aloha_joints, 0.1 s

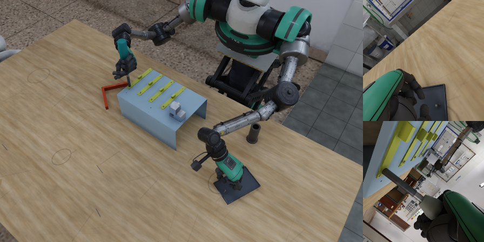R joints 36 40 3 108 89 -55 -126, 635 -240 246, 98 16 -8, -17 98 -11, 0, tips 15 53 119, 23 43 123, 5 36 118, -9 39 72, -22 38 69. L joints 85 21 -62 51 28 -109 108, 672 295 44, 0 -1 -100, 2 -100 1, 2, tips 17 -34 107, 19 -60 108, 6 -44 74, -10 -40 66, -21 -39 60. Torso joints 158. Base. Camera 1151 454 1013, -50 -38 -78, -60 80 -1
[1.481, 0.373, -1.077, 0.895, 0.494, -1.895, 1.891, 0.02, 0.017, -0.034, 0.107, 0.019, -0.060, 0.108, 0.006, -0.044, 0.074, -0.010, -0.040, 0.066, -0.021, -0.039, 0.060, 0.623, 0.693, 0.046, 1.888, 1.559, -0.965, -2.196, 0.00, 0.015, 0.053, 0.119, 0.023, 0.043, 0.123, 0.005, 0.036, 0.118, -0.009, 0.039, 0.072, -0.022, 0.038, 0.069, 0.158, 0.000, 0.000, 0.000]

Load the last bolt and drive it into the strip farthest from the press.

[1.480, 0.373, -1.077, 0.895, 0.495, -1.895, 1.890, 0.02, 0.018, -0.035, 0.106, 0.019, -0.060, 0.108, 0.006, -0.044, 0.074, -0.010, -0.040, 0.066, -0.021, -0.039, 0.060, 0.654, 0.707, 0.043, 1.889, 1.557, -0.978, -2.161, 0.00, 0.029, 0.077, 0.102, 0.014, 0.022, 0.109, 0.004, 0.032, 0.114, -0.010, 0.040, 0.066, -0.021, 0.039, 0.060, 0.158, 0.000, 0.000, 0.000]
